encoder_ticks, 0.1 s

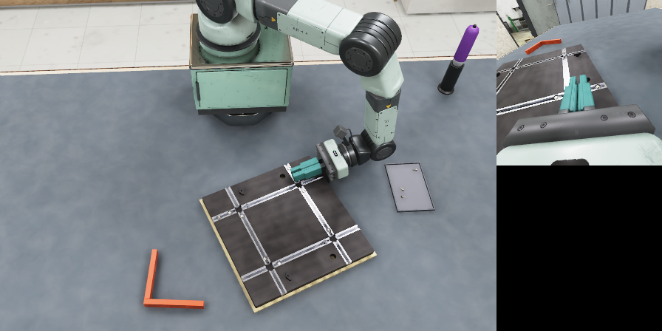R joints -51 81 8 93 -53 88 0, 292 130 38, 25 -95 -21, -97 -25 0, 6. Camera 1001 -31 1071, -58 3 -81, 5 100 0
1468,2972,2139,3105,1447,3046,2046,6

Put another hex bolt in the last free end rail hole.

1468,2972,2139,3105,1447,3046,2046,7
